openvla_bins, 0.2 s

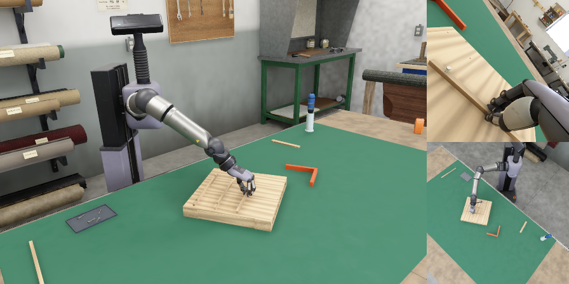R 119 179 1182, 14 91 39, 90 5 -43, 0, tips 13 33 104, 20 43 105, 5 45 105, -8 34 53. Base. Camera 654, -4 -93 -37

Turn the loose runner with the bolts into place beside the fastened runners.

128 128 128 128 128 128 0 128 128 128 128 128 128 128 128 128 128 128 128 128 128 128
